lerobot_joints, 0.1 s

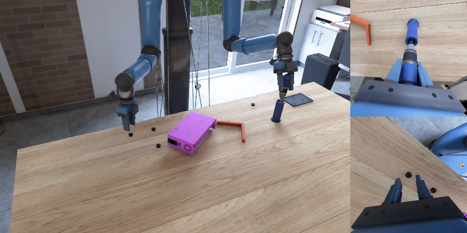R joints 37 0 97 0 -97 -83, 361 -430 821, 0 0 -100, -72 69 0, 38. L joints 16 1 113 15 -89 -27, 520 287 952, 48 -11 -87, 24 97 1, 38. Torso joints 745. Base. Camera 1356 -606 1547, -77 31 -56, 37 93 0
{"right_j1.pos": 37.1, "right_j2.pos": -0.5, "right_j3.pos": 96.7, "right_j4.pos": -0.3, "right_j5.pos": -96.5, "right_j6.pos": -83.1, "right_grip.pos": 41, "left_j1.pos": 16.3, "left_j2.pos": 1.1, "left_j3.pos": 113.5, "left_j4.pos": 14.5, "left_j5.pos": -88.6, "left_j6.pos": -27.4, "left_grip.pos": 40, "t1.pos": 745.0, "forward.pos": 0.0, "left.pos": 0.0, "turn_left.pos": 0.0}

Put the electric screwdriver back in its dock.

{"right_j1.pos": 37.2, "right_j2.pos": -0.5, "right_j3.pos": 96.7, "right_j4.pos": -0.2, "right_j5.pos": -96.5, "right_j6.pos": -83.2, "right_grip.pos": 41, "left_j1.pos": 16.4, "left_j2.pos": 0.4, "left_j3.pos": 112.0, "left_j4.pos": 14.6, "left_j5.pos": -86.4, "left_j6.pos": -27.9, "left_grip.pos": 0, "t1.pos": 745.2, "forward.pos": 0.0, "left.pos": 0.0, "turn_left.pos": 0.0}
